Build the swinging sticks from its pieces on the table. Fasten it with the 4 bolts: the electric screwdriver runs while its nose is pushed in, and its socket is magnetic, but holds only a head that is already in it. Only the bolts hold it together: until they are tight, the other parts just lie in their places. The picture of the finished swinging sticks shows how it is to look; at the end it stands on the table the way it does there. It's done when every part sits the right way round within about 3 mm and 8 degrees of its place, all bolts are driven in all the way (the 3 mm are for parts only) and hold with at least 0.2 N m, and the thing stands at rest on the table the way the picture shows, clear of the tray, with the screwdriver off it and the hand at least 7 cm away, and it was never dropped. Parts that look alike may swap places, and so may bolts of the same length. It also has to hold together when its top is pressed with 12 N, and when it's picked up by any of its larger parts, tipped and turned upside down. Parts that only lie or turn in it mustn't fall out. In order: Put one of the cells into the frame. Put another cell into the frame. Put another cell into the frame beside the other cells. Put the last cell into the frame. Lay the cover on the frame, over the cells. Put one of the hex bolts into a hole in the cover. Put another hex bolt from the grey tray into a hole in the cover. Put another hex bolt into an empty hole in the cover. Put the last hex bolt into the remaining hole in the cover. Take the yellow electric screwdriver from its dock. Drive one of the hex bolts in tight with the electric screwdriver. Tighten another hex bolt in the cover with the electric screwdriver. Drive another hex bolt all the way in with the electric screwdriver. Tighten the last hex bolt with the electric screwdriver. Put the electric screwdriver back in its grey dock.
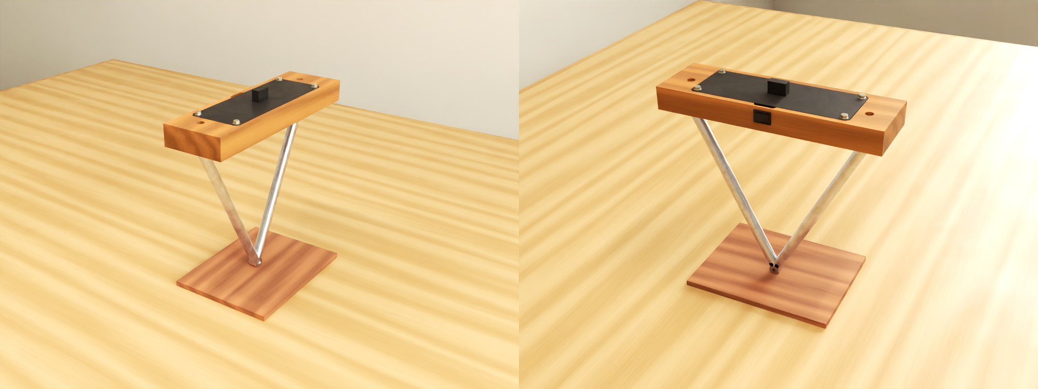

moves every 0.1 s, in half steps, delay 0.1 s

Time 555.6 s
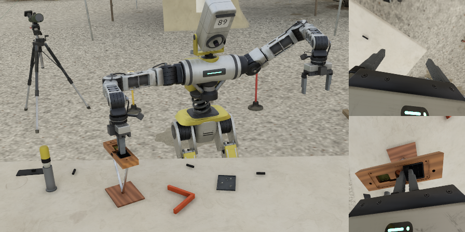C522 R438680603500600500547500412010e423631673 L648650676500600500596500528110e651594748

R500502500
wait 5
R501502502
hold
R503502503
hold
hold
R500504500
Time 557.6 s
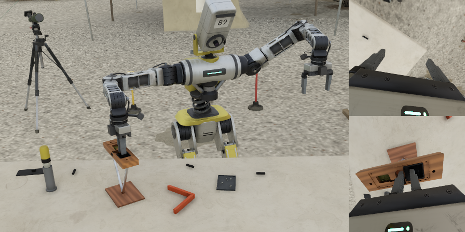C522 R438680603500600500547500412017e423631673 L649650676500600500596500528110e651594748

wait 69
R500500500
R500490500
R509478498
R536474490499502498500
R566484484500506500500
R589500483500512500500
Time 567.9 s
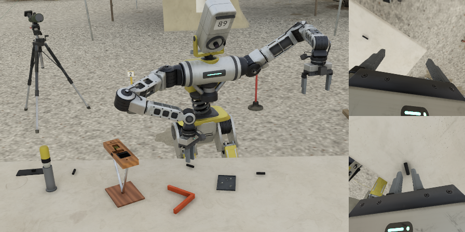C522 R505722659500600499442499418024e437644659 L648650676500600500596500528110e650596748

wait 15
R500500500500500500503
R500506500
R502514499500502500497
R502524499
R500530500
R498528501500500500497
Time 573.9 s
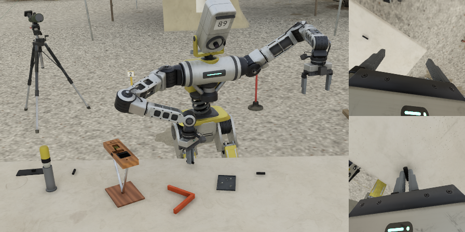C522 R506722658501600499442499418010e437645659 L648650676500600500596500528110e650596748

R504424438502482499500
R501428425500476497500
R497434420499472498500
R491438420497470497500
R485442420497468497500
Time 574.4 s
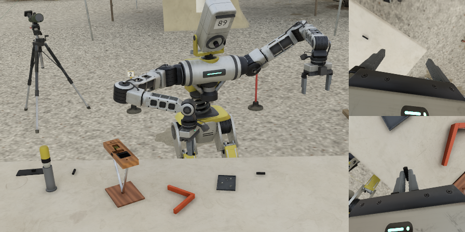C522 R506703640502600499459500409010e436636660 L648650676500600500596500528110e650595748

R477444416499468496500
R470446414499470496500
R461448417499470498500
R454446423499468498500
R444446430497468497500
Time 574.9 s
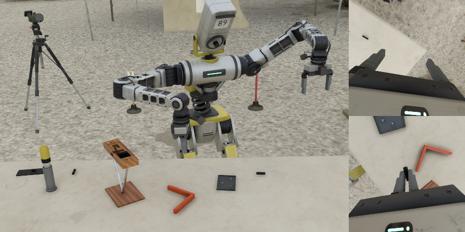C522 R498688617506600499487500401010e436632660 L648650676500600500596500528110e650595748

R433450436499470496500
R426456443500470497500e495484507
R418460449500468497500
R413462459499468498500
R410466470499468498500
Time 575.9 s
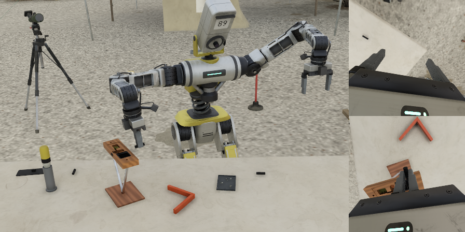C522 R451670598511599505543500410010e431628665 L649650676500600500596500528110e650595748

R428520512500490500500
R451526511
R474526507
R491516502
hold
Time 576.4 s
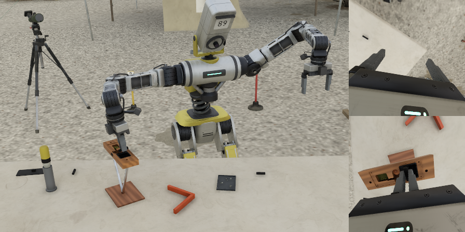C522 R440676600511599506547500411010e428630668 L648650676500600500596500528110e650595748

R500500500
hold
R500500500
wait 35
R500504500
R499510498498498501500
R497516500
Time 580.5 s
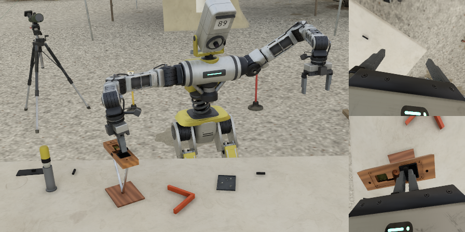C522 R440676600511599506547500412010e428631668 L648650676500600500596500528110e650595748

R497516500
R496512498
R495506497498500501500
R496504498498500504500
R499502498495500507500
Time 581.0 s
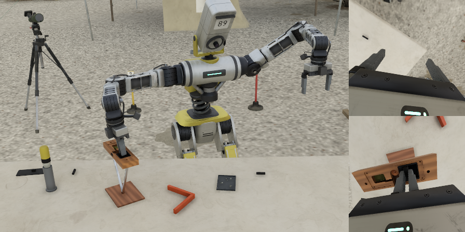C522 R439679600510599505547500412010e427632668 L649650676500600500596500528110e650595748

R499502498494500511500
R497502500494500511500
R497502500495500510500
R497502500498500507500
R498502501498500504500
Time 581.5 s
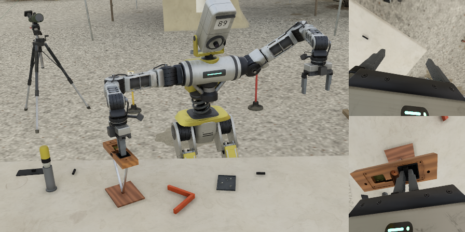C522 R439679599501600500547500412010e426632670 L649650676500600500596500528110e650595748

hold
hold
hold
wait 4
R499502498500500500507
hold
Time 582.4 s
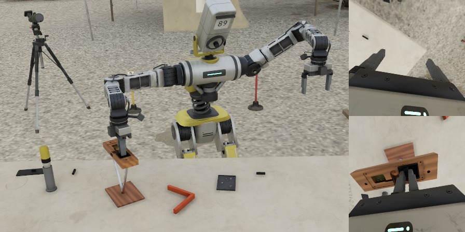C522 R439679600500600499548499412010e425632670 L649650676500600500596500528110e650595748

hold
hold
hold
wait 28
R500498500
R500486500e502488499
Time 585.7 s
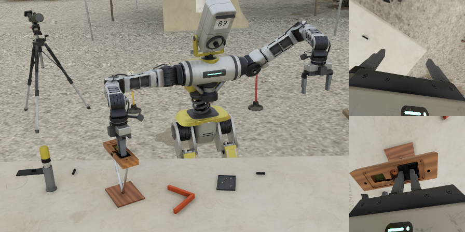C522 R438680600500600500548499412017e425632670 L648650676500600500596500528110e650595748

R507468502
R524444506
R546438510500502500500
R574450515500506500500
R595470520501508502500
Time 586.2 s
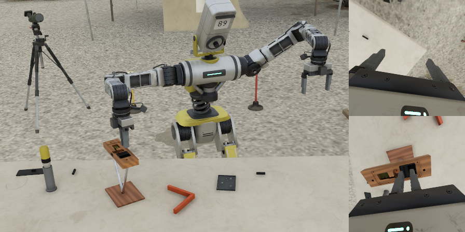C522 R443670601500600499547499412017e426628670 L648650676500600500596500528110e650595748

R605486525500510500500
R607498528500512500505
R607508528502512499500
R609512527502512499500e526490475
R608516525502514499500
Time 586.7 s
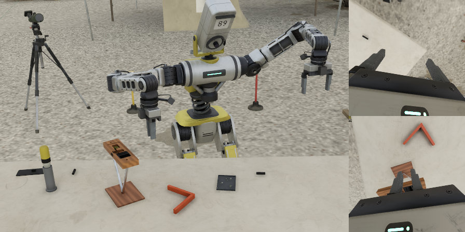C522 R470666608500600499539499408022e430626666 L648650676500600500596500528110e650595748

R605520525500514500500
R602522525500514500500
R601522523499514498500
R601524523500514497500e552494468
R601528523502512499500
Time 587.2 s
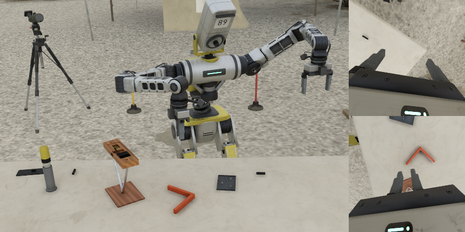C522 R498671615500600499526499404022e441625657 L648650676500600500596500528110e651595747

R602530525500512500500
R602534525500514500504
R599536525499514498500
R596540525499514498500
R593540524499514498500
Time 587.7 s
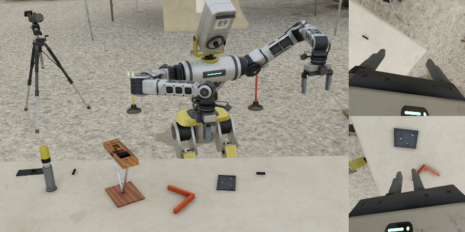C522 R525680622500600499514499401026e459626649 L648650676500600500596500528110e650595748

R592540523502512499500
R593542524502512499500e583512485
R596546525500514500500
R596548525499514498503
R595552523499512498500
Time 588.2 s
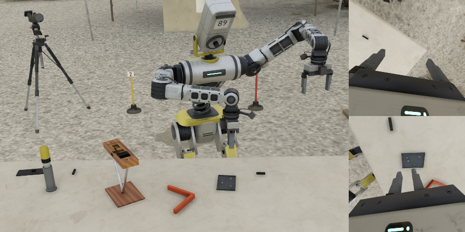C522 R551691628500600500502500400026e481629644 L648650676500600500596500528110e650595748

R591556521499512498497
R585562521500512500500
R580570518500510500500
R570574516499508498500
R553572512
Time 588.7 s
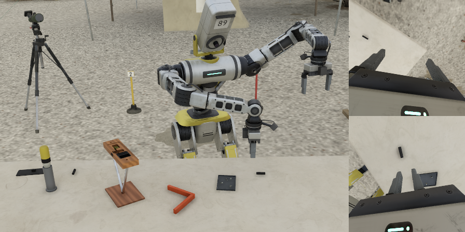C522 R574707635499600500491500400026e505639648 L648650676500600500596500528110e650595748

R534562508499502498500
R520546504500500500503
R508530501
R503514500499500498497
hold
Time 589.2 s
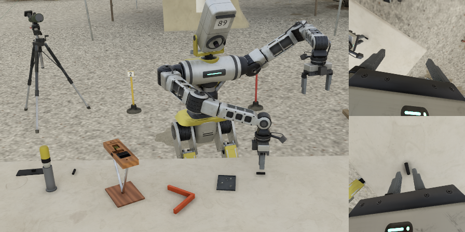C522 R583722637500600500489500401029e515648653 L649650676500600500596500528110e650595748

R499500498500500500497
hold
hold
hold
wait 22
R500502500500500500503
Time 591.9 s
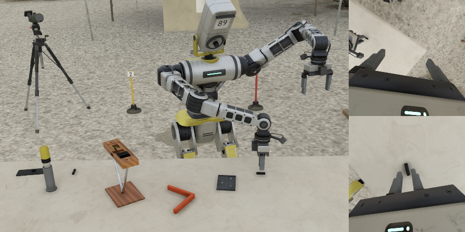C522 R583722637500600500489500401024e515648653 L648650676500600500596500528110e650595748

R498508501
R497516500500502500497
R496526498
R499530498
R499526498
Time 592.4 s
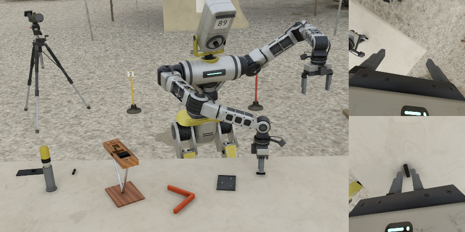C522 R583727637500600500488500401024e515651654 L648650676500600500596500528110e650595748

R499518498
hold
hold
R501500502500500500497
hold
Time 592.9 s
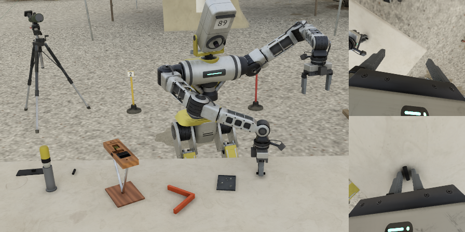C522 R582729636500600500488500401022e516652654 L648650676500600500596500528110e650595748

R500500500500500500497
hold
R500498500500500500497
hold
R500500500500500500497
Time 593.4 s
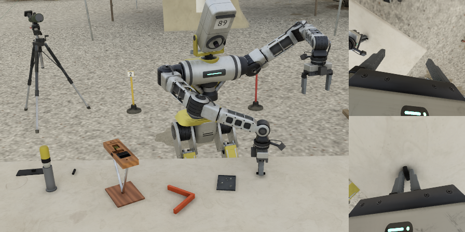C522 R582729636500600500488500401015e516652654 L648650676500600500596500528110e650595748

hold
R500500500500500500497
R500500500
R500500500500500500497
hold
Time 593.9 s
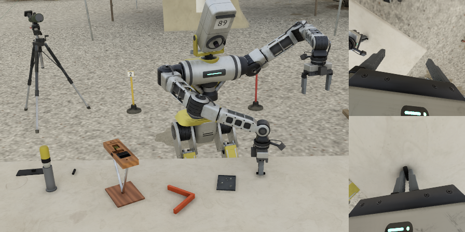C522 R582729636500600500488500401010e516652654 L648650676500600500596500528110e650595748

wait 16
R500498500
R500486500
R496468498
R485444495
R468424491500498500500
R450416485499494498500
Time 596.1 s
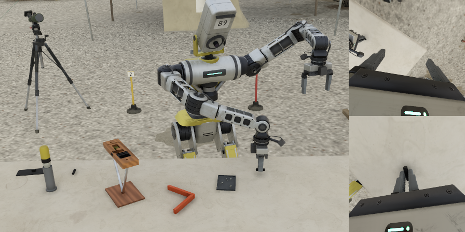C522 R581723636500600499488499401010e513648652 L649650676500600500596500528110e650595748

R433420482502492499500
R423428480502490499500
R419436481502488499500
R414442477502488499500
R410446473500488497500
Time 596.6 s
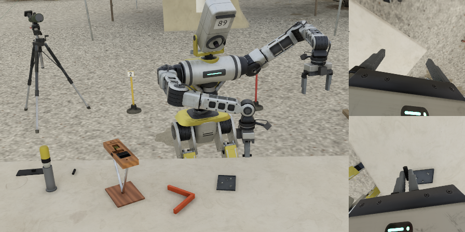C522 R562701631502600499497499400010e488634644 L649650676500600500596500528110e650595748

R407450473500486497500
R408452474502486499500
R410454473502486499500e418474513
R408456471502486499500
R405458471500488497500
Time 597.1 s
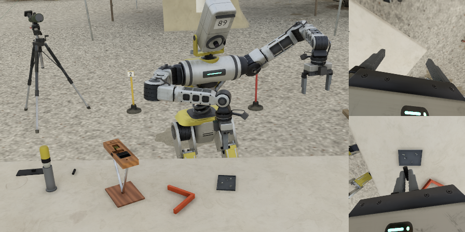C522 R540689624505600500508499400010e468629646 L648650676500600500596500528110e650595748

R405460471502488499500
R404460473502486499500
R404460473500486500500
R401462472499488498500
R401464470500488497500
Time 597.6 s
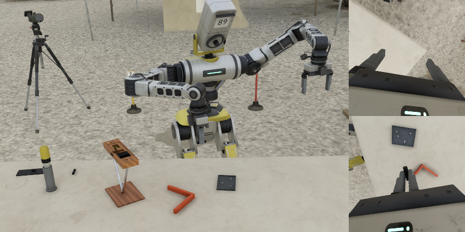C522 R514678616507600501520499402010e449626653 L648650676500600500596500528110e651594748

R401468470502486499500
R403470471502486499500
R400472471502486499500
R398474469502486499500
R400478468500486497500
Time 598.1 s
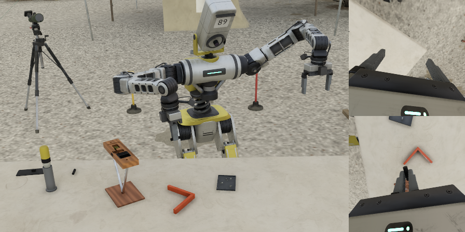C522 R488669608509600502532500405010e436626660 L649650676500600500596500528110e651594748

R400482468500488497500
R397488468500488500500
R396496469500488500500
R398508472502488499500
R404520475500490500500
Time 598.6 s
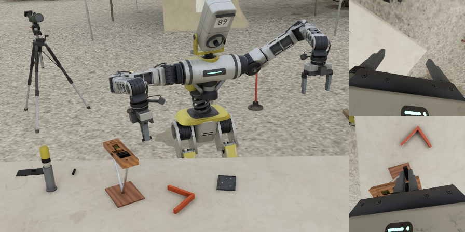C522 R460665599511599504543499410010e432627664 L649650676500600500596500528110e651594748

R422536481
R443544486
R468542491500498500500
R488530495
R499516498
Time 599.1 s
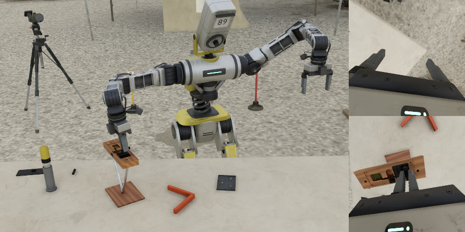C522 R442674595511599506547500412010e433629663 L648650676500600500596500528110e651594748

hold
hold
hold
hold
R500500500
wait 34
R500504500
R501510502501502502500
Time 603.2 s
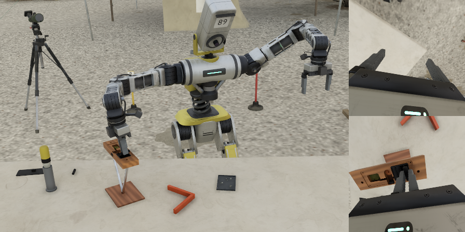C522 R442676595511599505548499412010e433630663 L648650676500600500596500528110e651594748

R501514502
R502514499
R500512500498500501500
R499506498
R496502498498500504500
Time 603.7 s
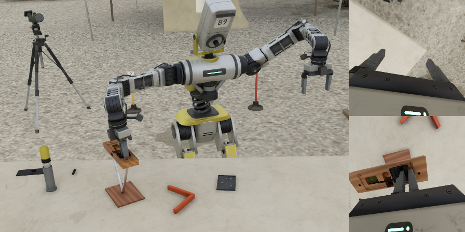C522 R442679595510599505547500412010e432631663 L648650676500600500596500528110e651594748

R497500497497500508500
R499500498494500511500
R500500500494500511500
R500502500495500510500
R499502498495500507500
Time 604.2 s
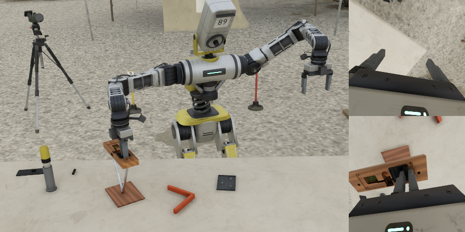C522 R442679594502600501547500412010e431631664 L648650676500600500596500528110e651594748

hold
hold
hold
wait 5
R498500501501500502507
hold
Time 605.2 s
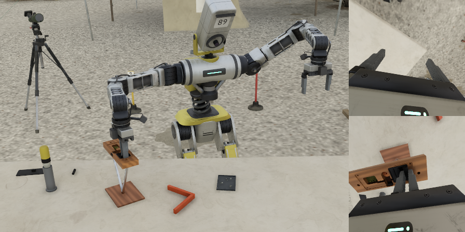C522 R441679594500600500547500412010e430631665 L649650676500600500596500528110e651594748

hold
hold
hold
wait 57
R500496500
R502486499
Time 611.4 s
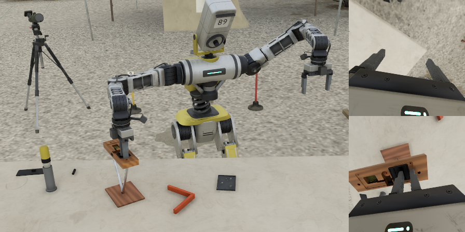C522 R441679594500600500547500412017e430631665 L648650676500600500596500528110e651594748

R504472499
R515454505
R532440512
R560444522
R582458532500500500500
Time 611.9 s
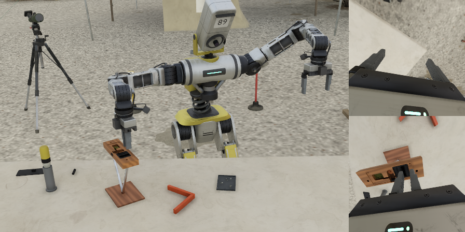C522 R446668596500600500547500412017e431628665 L648650676500600500596500528110e651594748

R592474538
R594484540
R597490540
R597494540e514490488
R595498539
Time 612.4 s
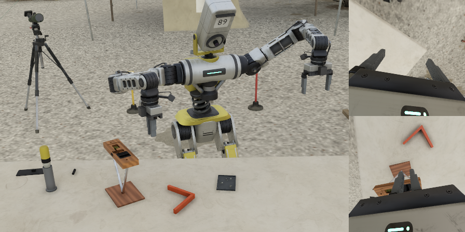C522 R471663606499600499547500412017e432627664 L648650676500600500596500528110e651594747

R595502536
R595504536
R594506537
R594508540
R595508539e543490473
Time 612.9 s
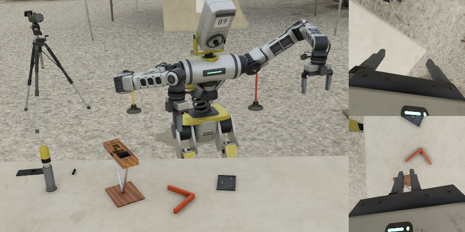C522 R499664618499600500547500412017e441625657 L648650676500600500596500528110e651594747

R595506539
R592506538
R586506534
R576504529
R555502521
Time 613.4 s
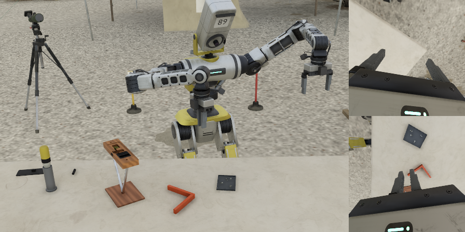C522 R520665627499600500547500412017e452623651 L648650676500600500596500528110e651594748

R535500512
hold
R504500502
R500500500
hold
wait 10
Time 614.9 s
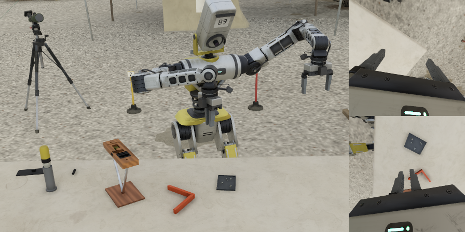C522 R527665629500600500547500412017e458623649 L648650676500600500596500528110e651594748

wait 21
R502500499 L501500502 B500500504
R509500498500498500500 L505500509500498500500 B500500512
R521500500500496500500 L513500521500494500500 B499500522
R531500502500492500500 L519500531500492500500 B498500532
R535500504500490500500 L519500537500492500500 B498500542
R537500502500492500500 L517500538500492500500 B498500550
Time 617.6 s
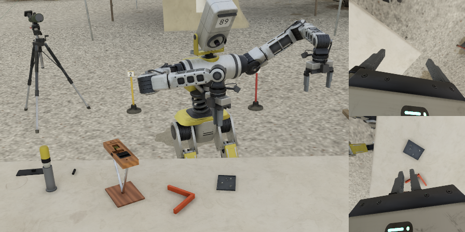C522 R537665629500600500555500416017e468622644 L654650687500600500593500537110e651596759

R534500502500492500500 L516502536500492500500 B498500558
R531500505500492500500 L513500533500492500500 B497500565
R528498507499492498500e525490502 L508500533500494500500 B497500571
R524500509499494498500 L505500530500494500500 B497500575
R519500507500496500500 L503500524501494502500 B497499578
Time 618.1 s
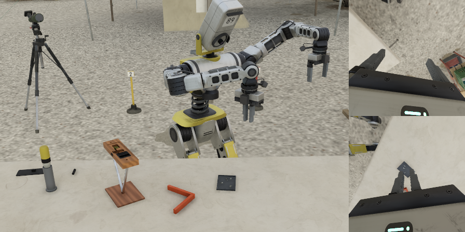C522 R574665639500600500579500439017e507621634 L666650732500600500576500565110e642604804

R515500505500496500500 L502500517503496500500 B496499581
R510500505 L501498513502498499500 B496500582
R507498505499498498500 L499498511 B497500581
B497500580
R497500497500500500500 L500500497 B497500577
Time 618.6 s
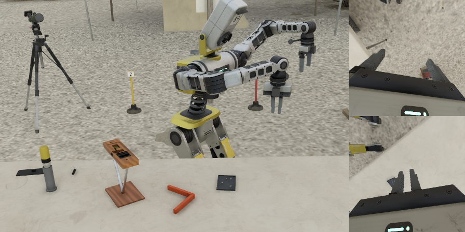C522 R604665658500600500594500465017e537621634 L664650774500600500554500584110e623606832

R492500494500502500500 L502500490 B497500572
R489500491500504500500 L504500483500502500500 B497500566
R488500486500504500500 L506500479500504500500 B497500560
R485500483500504500500 L509500476500506500500 B498500553
R484500479500506500500 L510500472500506500500 B498499545
